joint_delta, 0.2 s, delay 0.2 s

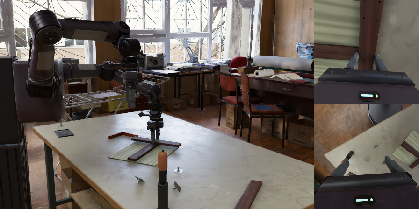R joints -9 137 25 111 -80 46 130, 409 -326 381, 0 0 -100, 0 100 0, 110. L joints 90 22 -121 53 -64 18 89, 614 234 35, 0 0 -100, 60 80 0, 47. Torso joints 702. Base. Camera 256 -1627 651, 19 96 -21, 98 -20 0

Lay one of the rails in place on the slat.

R500501500499500501500500 L497498501499502498501490 B500500500
